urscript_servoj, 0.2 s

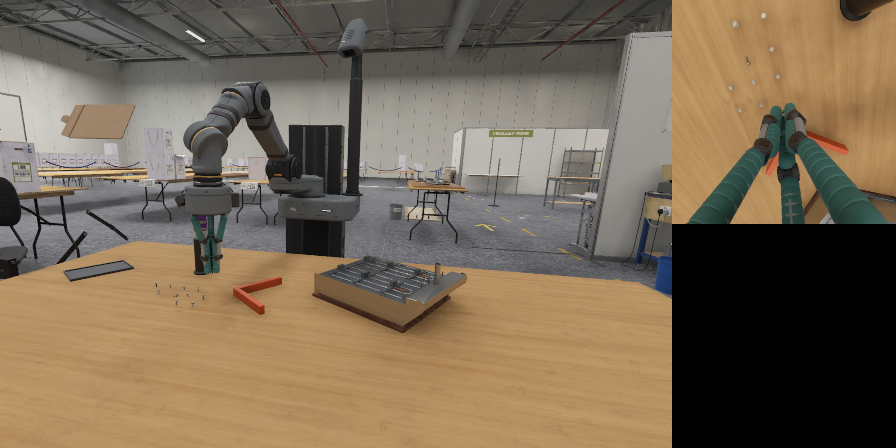R joints 14 -10 41 90 -16 58 -139, 623 -76 827, -1 -1 -100, -87 -49 1, 6. Torso joints 676. Base. Camera 1297 353 1086, -97 -18 -19, -19 98 2
servoj([0.2499, -0.1683, 0.7148, 1.5653, -0.2879, 1.0137, -2.4252])
rq_move(243)
set_torso([0.676])
set_base([0.000, 0.000, 0.0000])

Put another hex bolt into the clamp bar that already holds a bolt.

servoj([0.2363, -0.1741, 0.6590, 1.5332, -0.3227, 1.1263, -2.4414])
rq_move(255)
